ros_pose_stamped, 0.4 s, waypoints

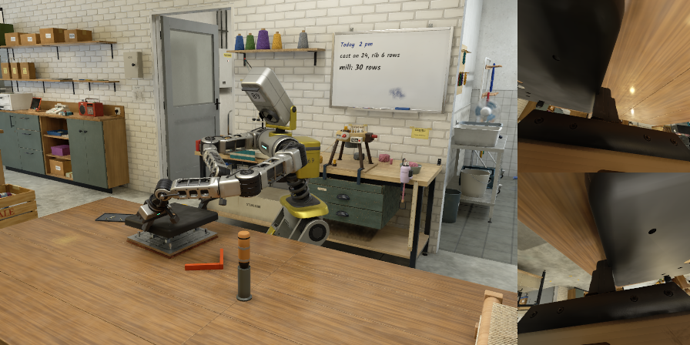R 409 51 98, 38 -44 -81, 77 63 2, 0. L 634 230 102, 35 -47 -81, 79 62 -2, 0. Base. Camera 597 1740 666, -25 -94 -24, -97 25 0
right_pose: {position: {x: 0.4091, y: 0.0506, z: 0.0982}, orientation: {x: 0.410, y: 0.860, z: -0.122, w: 0.279}}
right_gripper: {position: 0.0000}
left_pose: {position: {x: 0.6335, y: 0.2297, z: 0.1021}, orientation: {x: 0.413, y: 0.857, z: -0.144, w: 0.274}}
left_gripper: {position: 0.0000}
base: {forward: 0.0000, left: 0.0000, turn_left: 0.000}

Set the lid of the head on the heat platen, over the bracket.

right_pose: {position: {x: 0.4159, y: 0.0539, z: 0.0992}, orientation: {x: 0.408, y: 0.856, z: -0.113, w: 0.298}}
left_pose: {position: {x: 0.6261, y: 0.2148, z: 0.0978}, orientation: {x: 0.426, y: 0.846, z: -0.166, w: 0.272}}
left_gripper: {position: 0.0004}
base: {forward: -0.0003, left: 0.0000, turn_left: -0.001}
